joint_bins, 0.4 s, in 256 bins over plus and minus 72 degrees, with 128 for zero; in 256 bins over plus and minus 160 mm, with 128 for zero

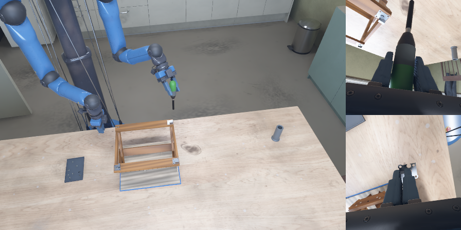R joints -28 3 93 0 -98 -31, 408 -40 913, -3 -2 -100, -85 52 2, 7. L joints 23 -3 125 8 -83 -10, 507 361 1101, 64 11 -76, -19 98 -1, 38. Torso joints 832. Base. Camera 1428 -93 2051, -60 29 -74, 46 89 -3

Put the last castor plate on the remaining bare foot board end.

125 146 128 127 108 120 0 128 128 128 128 128 128 77 128 128 128 128
